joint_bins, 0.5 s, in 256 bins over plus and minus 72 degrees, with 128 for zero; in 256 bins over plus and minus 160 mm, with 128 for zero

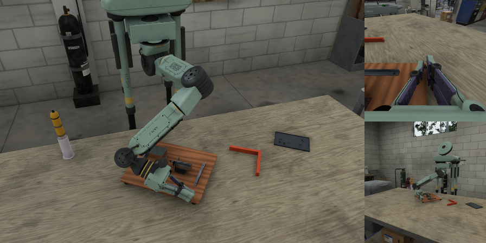R joints -18 101 120 99 131 107 -135, 822 -29 52, 55 74 -39, 80 -60 0, 6. Torso joints 620. Base. Camera 1392 -207 779, -78 22 -58, 28 96 -1

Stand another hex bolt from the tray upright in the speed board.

108 136 98 139 97 115 144 0 126 128 128 128
